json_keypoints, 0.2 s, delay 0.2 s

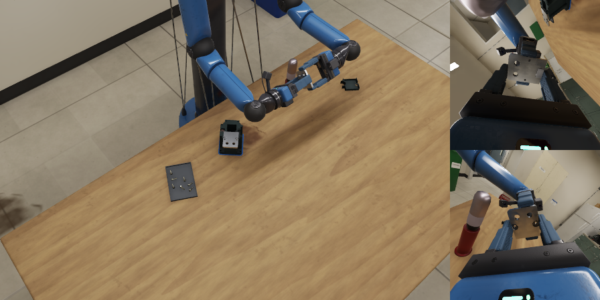R 450 -12 230, 1 100 0, 71 -1 71, 55. L 457 9 236, -1 -100 0, 71 0 -71, 68. Base. Camera 1140 -924 1359, -45 37 -81, 63 77 -1
{"right": {"points": [449.5, -131.8, 229.2, 424.0, -11.5, 203.4, 476.9, -12.1, 256.2]}, "left": {"points": [457.5, 128.8, 235.8, 488.2, 8.6, 204.3, 425.5, 8.9, 266.7]}, "base": [0.0, 0.0, 0.000]}

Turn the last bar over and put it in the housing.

{"right": {"points": [449.2, -131.8, 228.9, 427.4, -11.4, 206.9, 472.9, -12.1, 252.8]}, "left": {"points": [457.3, 129.8, 235.7, 491.8, 9.5, 200.9, 421.5, 10.1, 271.3]}}
